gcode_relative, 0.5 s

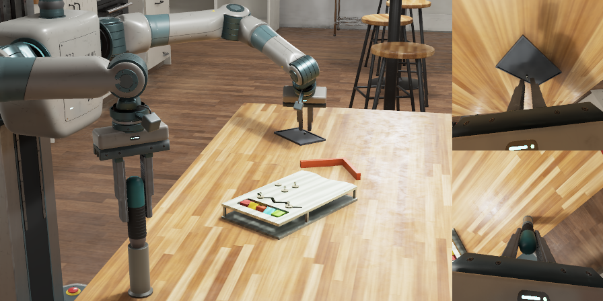R 538 -528 167, 1 0 -100, -72 -70 -1, 35. L 595 547 31, -11 56 -82, -98 -19 0, 16. Base. Camera 1136 -1682 720, -32 89 -32, 94 34 -1

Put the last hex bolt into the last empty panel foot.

T1 G91 G1 X0.0 Y0.0 Z0.0 A0.0 B0.0 C0.0 S0.0
T2 G91 G1 X0.7 Y0.5 Z-7.5
